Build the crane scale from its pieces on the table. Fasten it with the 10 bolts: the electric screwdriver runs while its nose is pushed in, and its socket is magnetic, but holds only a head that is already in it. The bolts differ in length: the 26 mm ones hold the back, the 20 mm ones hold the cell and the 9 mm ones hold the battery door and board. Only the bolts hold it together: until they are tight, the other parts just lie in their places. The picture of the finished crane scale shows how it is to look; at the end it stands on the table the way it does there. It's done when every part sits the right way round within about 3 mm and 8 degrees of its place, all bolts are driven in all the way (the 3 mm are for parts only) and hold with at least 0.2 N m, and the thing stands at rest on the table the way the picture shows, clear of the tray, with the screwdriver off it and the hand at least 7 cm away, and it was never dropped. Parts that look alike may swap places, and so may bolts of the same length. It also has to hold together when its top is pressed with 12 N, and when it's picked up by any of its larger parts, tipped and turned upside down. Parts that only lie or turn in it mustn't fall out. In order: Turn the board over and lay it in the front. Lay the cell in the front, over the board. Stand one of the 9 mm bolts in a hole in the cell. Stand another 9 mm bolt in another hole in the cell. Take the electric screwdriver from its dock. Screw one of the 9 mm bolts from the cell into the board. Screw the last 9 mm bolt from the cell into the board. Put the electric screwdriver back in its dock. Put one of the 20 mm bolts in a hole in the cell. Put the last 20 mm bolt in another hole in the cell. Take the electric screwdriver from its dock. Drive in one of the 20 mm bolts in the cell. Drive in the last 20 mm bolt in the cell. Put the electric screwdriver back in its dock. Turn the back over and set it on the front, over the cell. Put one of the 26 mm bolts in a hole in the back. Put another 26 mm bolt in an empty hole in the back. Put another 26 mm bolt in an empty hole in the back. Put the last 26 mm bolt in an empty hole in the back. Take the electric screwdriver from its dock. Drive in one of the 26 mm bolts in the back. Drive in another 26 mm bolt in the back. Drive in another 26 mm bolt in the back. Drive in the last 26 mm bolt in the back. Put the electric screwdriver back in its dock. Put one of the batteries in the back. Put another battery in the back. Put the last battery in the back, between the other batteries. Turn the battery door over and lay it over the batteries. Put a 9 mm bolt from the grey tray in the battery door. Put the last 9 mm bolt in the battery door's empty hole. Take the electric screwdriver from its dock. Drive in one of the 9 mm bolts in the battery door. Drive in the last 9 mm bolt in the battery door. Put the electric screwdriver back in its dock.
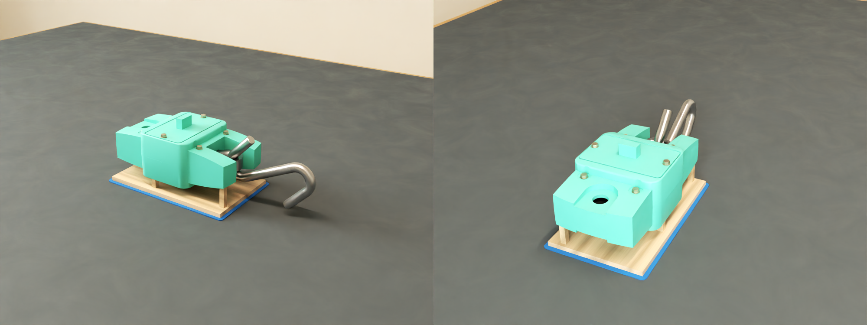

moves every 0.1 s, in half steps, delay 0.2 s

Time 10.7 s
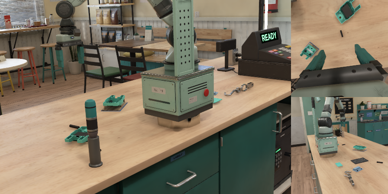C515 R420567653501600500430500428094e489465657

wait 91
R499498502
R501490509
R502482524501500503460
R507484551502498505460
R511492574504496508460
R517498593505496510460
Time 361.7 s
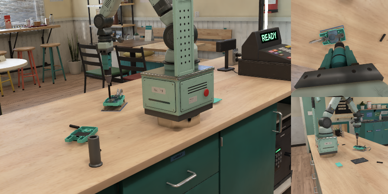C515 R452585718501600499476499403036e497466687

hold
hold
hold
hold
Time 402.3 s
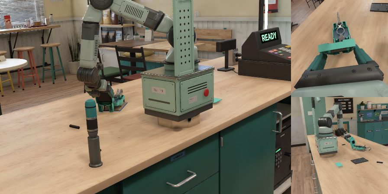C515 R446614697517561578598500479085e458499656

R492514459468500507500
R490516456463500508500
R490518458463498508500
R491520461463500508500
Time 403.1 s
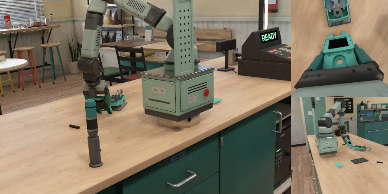C515 R443622681508591540598500480086e463492669

R494532475463500508500
R495534479463500508500
R497530486469500508500
R497520490479500505500
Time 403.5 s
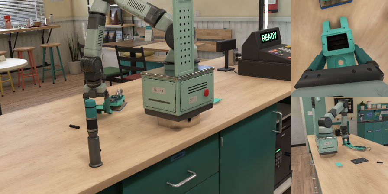C515 R442628674503599514598500480086e464493679

R500512494486500503500
hold
R500502500
hold
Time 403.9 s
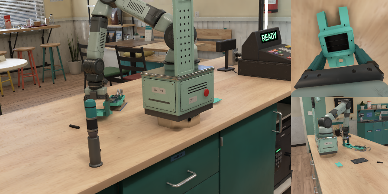C515 R441632672499600500598501480086e465496689

hold
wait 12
R501508498
R501514498
R501520496
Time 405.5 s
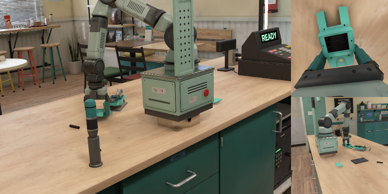C515 R441632672500600500598500480085e465497689

R499520496
R499516497
R499510497500500500514
hold
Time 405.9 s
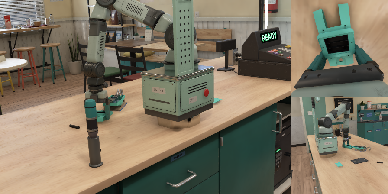C515 R441636672500600500598500479085e462499686

R501502498
hold
hold
hold
hold
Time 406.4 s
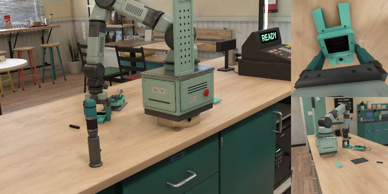C515 R441637672500600500598500480094e461500685

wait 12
R501500504
R502500511
R504500518
R504498525
R503498527
